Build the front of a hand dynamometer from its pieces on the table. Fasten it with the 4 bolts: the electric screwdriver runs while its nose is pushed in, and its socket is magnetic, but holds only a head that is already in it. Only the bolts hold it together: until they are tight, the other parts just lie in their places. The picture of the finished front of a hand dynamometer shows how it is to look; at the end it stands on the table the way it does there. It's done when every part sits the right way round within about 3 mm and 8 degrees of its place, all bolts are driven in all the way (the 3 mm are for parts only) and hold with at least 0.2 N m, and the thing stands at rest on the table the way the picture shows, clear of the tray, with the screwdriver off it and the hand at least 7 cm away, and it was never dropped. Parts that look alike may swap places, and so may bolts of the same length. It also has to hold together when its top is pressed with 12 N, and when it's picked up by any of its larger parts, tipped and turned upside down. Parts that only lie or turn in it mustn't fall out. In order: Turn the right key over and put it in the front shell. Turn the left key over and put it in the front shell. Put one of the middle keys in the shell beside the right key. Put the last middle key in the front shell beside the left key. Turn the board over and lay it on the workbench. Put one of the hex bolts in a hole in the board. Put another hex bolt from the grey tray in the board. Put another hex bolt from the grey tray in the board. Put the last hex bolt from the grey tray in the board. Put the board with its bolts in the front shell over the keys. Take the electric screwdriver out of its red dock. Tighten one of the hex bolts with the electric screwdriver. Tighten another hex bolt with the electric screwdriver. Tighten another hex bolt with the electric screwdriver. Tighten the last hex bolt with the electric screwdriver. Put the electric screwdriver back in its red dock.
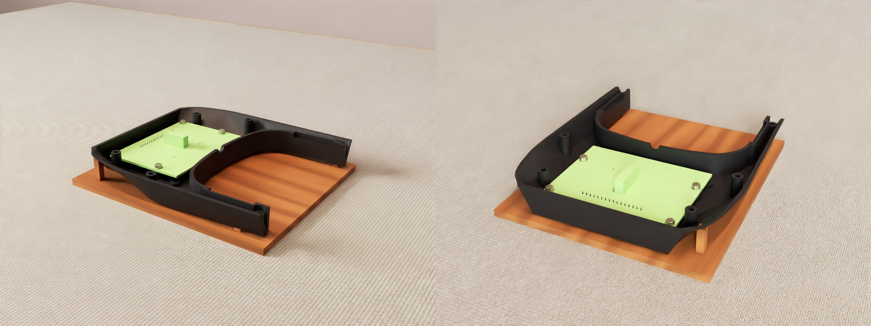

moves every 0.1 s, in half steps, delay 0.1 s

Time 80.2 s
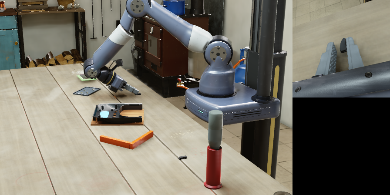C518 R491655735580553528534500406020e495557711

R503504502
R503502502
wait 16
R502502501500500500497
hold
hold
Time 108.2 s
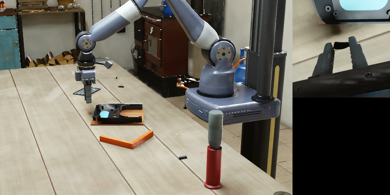C518 R450640667500600500530500405028e515533684

R577478445498486499500
R577498445498486499500
R570520452501486498500
R558536461500488500500
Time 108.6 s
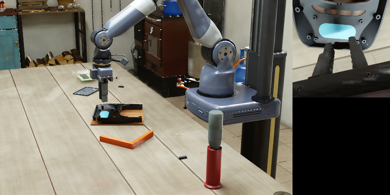C518 R464641656500600500539500408028e524527679

R546540471498492499500
R530532482498496499500
R515522489500498500500
R506510495500498500500
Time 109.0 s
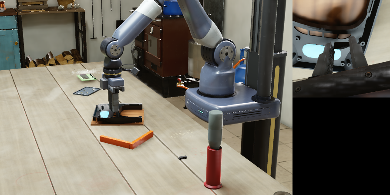C518 R471648651500600500543500410028e524528676

hold
hold
hold
hold
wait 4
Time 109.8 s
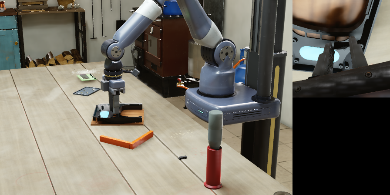C518 R472648651500600500543500410028e524528676

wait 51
R502502501
R503506500500498500500
R503512500500494500500
R501516498500492500500
R501518498500494500500
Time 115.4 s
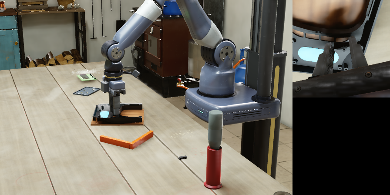C518 R472651651500600500547500412028e523529675

R501514498499494502500
R502508501
hold
R500500503
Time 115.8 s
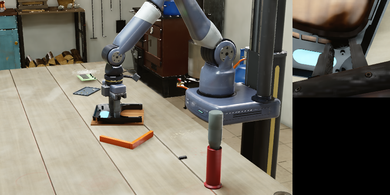C518 R472653650500600500549500413028e522530674

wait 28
R502500501
R502502501
R503502500
hold
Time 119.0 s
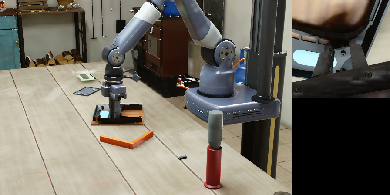C518 R472654651500600500549500413028e522530674

R502500501
R502502501
R500502500
hold
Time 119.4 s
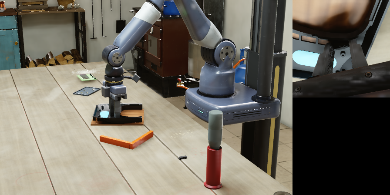C518 R472654651500600500549500413028e522531674

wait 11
R502500501500500500500
hold
hold
hold
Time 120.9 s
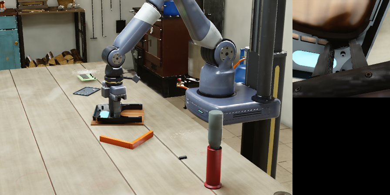C518 R472654651500600500549500413028e521531674

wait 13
R502500501
hold
hold
R502502501
hold
hold
R502500501500500500505
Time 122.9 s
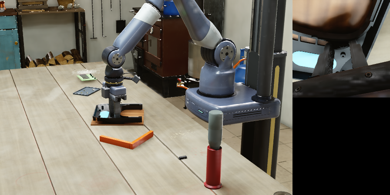C518 R472655651500600500549500413028e521531674

hold
hold
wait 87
R502496501
R500488500
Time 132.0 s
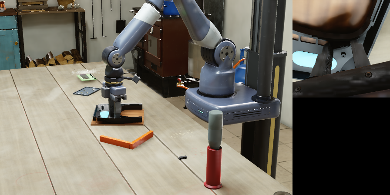C518 R472654651500600500549500413033e521531674

R499474502
R498464503
R495456514498504506500
R491452526495508514500
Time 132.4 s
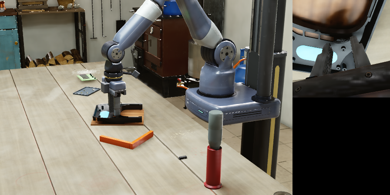C518 R471646652497600499547501412033e525527676

R484452545493512522500
R476454567490516530504
R475458586491520533500
R478462598492524534500
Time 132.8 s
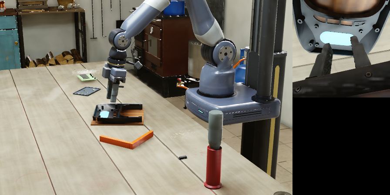C518 R466636668474596495534504406037e535519686

R484476600494526532497
R486490604494526528500
R491500607497526525500
R498502608498526523507
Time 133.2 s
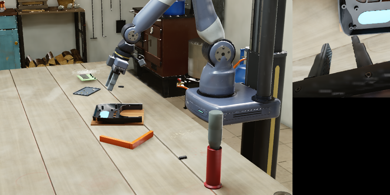C518 R464635691454589498514505401034e542516695

R500498609498528523514
R501492610499528522500
R501490610500528520491
R501492610500526520500
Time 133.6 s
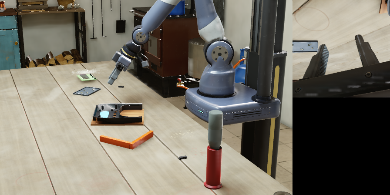C518 R464633713441580508493505400039e544515702

R502500613501526518500
R500506612503526517500
R506516606502526514500
R517526602501526513500
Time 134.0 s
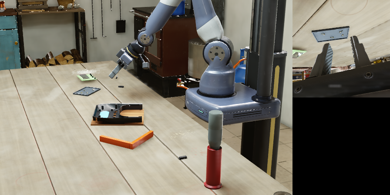C518 R464635733435573519476504403034e540517710

R528532597500526510500
R535536595500526507500
R533540586500524507500
R532542575499520504500
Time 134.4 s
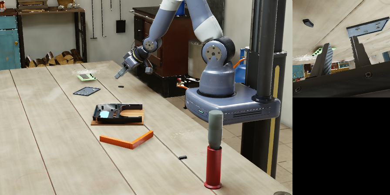C518 R471642754434569531458501409034e534522721

R526534556499514502500
R517522537499510502500
R509510519
hold
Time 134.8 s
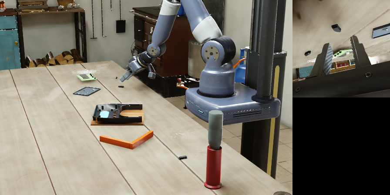C518 R475648763436568535451499413034e531526729

R502500501
hold
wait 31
R500500500500500500486
R499502502
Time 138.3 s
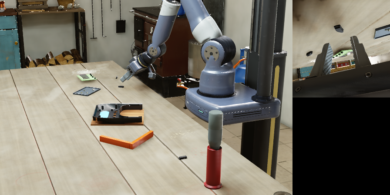C518 R475648763436568535451500413025e531526729

R496506502
R495514504
R491520506
R490522507
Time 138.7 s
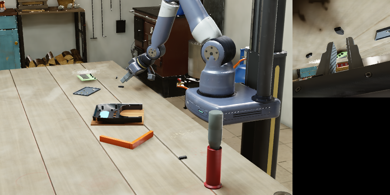C518 R474651764436568535451500413020e528529731

R490520507
R492516507
R494514505
R498508503
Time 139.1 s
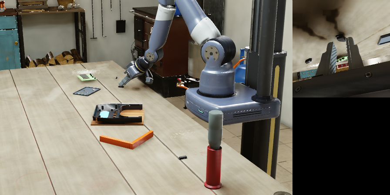C518 R472654765436568535451500413020e525532733

R499506502500498500500
R500504500
R500502500
hold
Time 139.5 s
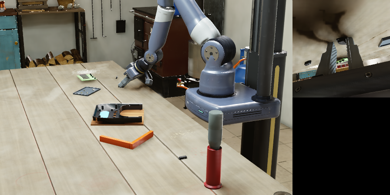C518 R472656766436568535452500412020e524533734

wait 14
R500500500500500500497
R500500500500500500508
R501500498500500500508
R501500498500500500508
hold
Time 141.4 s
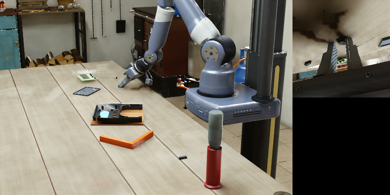C518 R472656766436568535452500412016e524533734

R500500500500500500497
hold
R500500500500500500497
hold
hold
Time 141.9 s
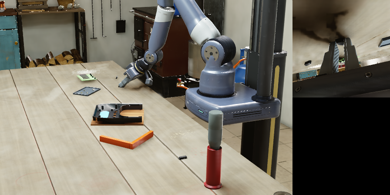C518 R472656766436568535452500412012e524533734

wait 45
R500496500
R500490500
R500480497
R499470494501498498500
R494458481504492495500
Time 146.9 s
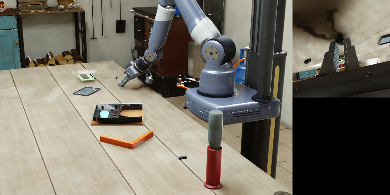C518 R471652765436569535452500412012e527530732

R486450462504484491500
R479450440506476485500
R475454422508470479500
R479462410511462471500
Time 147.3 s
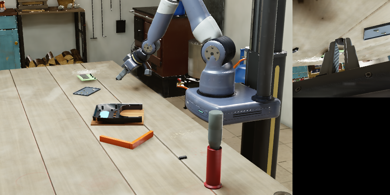C518 R467641753439574528468509406012e535522720

R486476408512460464500
R496498410512460457500
R507520416513460452500
R518532424512464449500
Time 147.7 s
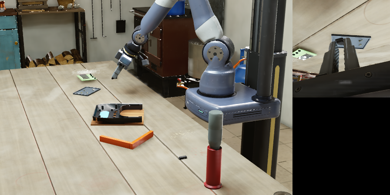C518 R466640734458588519503523403012e537519709

R529536437515466446500
R536532447515468446500
R537526456517470446500
R534516463520472445500
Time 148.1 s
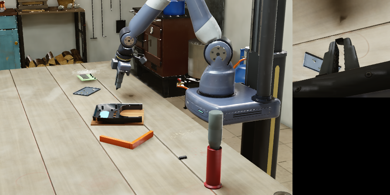C518 R473647722490597524536526410012e528522703

R530508470523472445500
R527502477525474446500
R527502483526478444500
R525506486527482443500
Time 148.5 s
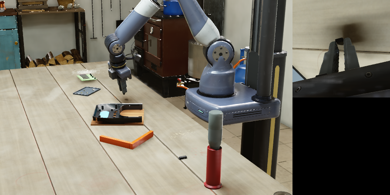C518 R478648717519590540560521423012e517530695

R522512487527484443500
R517516487526486447500
R509518487527490450500
R504516488521492461500
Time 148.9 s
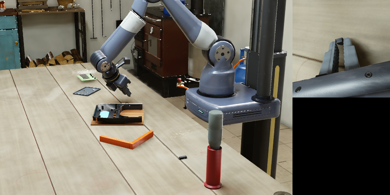C518 R482651713546566559575507434012e502546686

R501514491516494472500
R501506496509498484500
hold
hold
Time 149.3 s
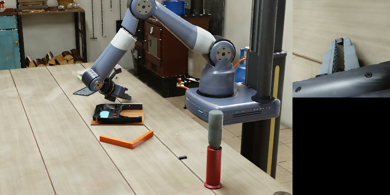C518 R482653712555550567577500437012e497555682

hold
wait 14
R502500501500500500496
R502502501501500498509
R500504500
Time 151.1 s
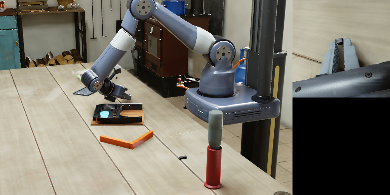C518 R482654712555550567577499437012e497555682

R498506499
R500504497
R500502497498500503500
R498502496492500507500
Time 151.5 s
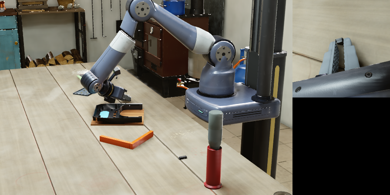C518 R482655711555550567577499437012e496556682

R495502494486500512500
R495502494481500516500
R495502494476500519500
R495500494473500523500
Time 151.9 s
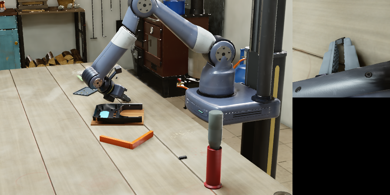C518 R480655710550562561577500437012e500549684

R495498496473500523500
R495498496472500522500
R494500495472500522500
R495500496473500523500
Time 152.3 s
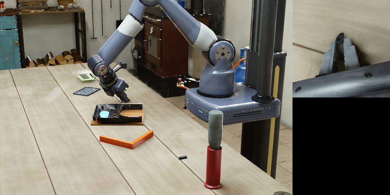C518 R479655708536582544577500437012e507539689

R498500496473500523500
R498500496471500523500
R500502497471500523500
R500504497472500522500
